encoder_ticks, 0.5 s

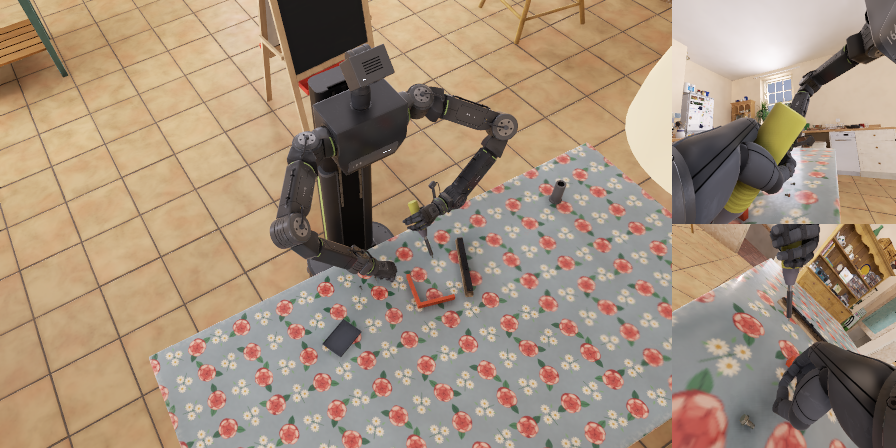R joints 90 41 -143 110 -34 -6 106, 397 -109 780, 3 10 -99, 32 94 10, 0, tips 14 33 90, 16 41 91, 5 38 53, -9 36 47, -19 35 43. L joints 65 55 -121 116 40 36 43, 296 29 893, -28 -83 -48, -55 55 -63, 0, tips 14 -36 101, 18 -41 105, 5 -36 101, -10 -38 103, -23 -39 91. Torso joints 735. Base. Camera 1294 -691 2513, -55 25 -80, 49 87 -6
3074,2517,423,3303,1658,1979,3257,0,14,33,90,16,41,91,5,38,53,-9,36,47,-19,35,43,2786,2673,666,3369,2505,2454,2534,0,14,-36,101,18,-41,105,5,-36,101,-10,-38,103,-23,-39,91,735,0,0,2048

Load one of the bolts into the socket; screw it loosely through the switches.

3074,2517,422,3303,1659,1978,3257,0,15,38,88,17,37,89,5,38,53,-9,36,47,-18,35,43,2861,2809,650,3399,2577,2476,2753,0,16,-58,90,15,-14,88,4,-33,99,-10,-38,103,-22,-36,90,735,0,0,2048
